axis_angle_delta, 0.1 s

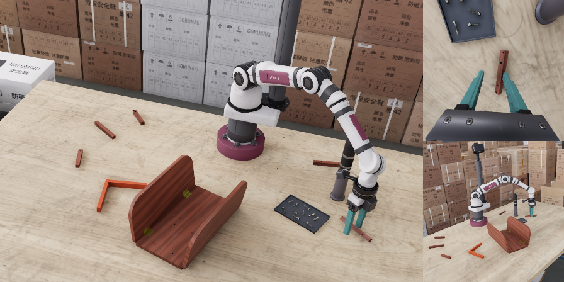R 317 412 28, 0 0 -100, -79 62 0, 44. Camera 1606 226 1195, -79 -16 -59, -25 97 7

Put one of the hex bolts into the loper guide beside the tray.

position: 0.4 -0.3 0.2; rotation: -0.86 -0.48 -0.19 0.1
